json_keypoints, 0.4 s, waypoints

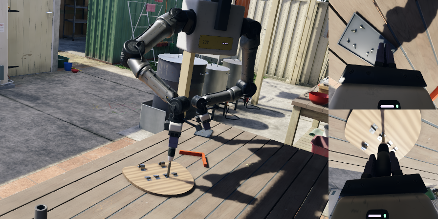R 482 -373 183, -1 0 -100, 87 -49 -1, 31. L 3 94 53, 9 45 -89, 98 -19 0, 2. Base. Camera 1803 -1072 801, -86 41 -30, 39 91 13
{"right": {"points": [482.5, -373.7, 303.3, 459.2, -360.8, 183.5, 503.9, -385.7, 183.1]}, "left": {"points": [-7.6, 40.1, 159.5, 13.8, 91.8, 52.8, -7.6, 96.0, 52.8]}, "base": [0.0, 0.0, 0.000]}

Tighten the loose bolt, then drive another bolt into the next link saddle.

{"right": {"points": [481.0, -372.2, 339.0, 472.0, -367.4, 219.0, 489.5, -377.2, 219.0]}, "left": {"points": [-8.3, 40.6, 160.0, 14.0, 91.6, 53.0, -8.6, 96.4, 53.1]}, "base": [-0.3, 0.2, 0.000]}
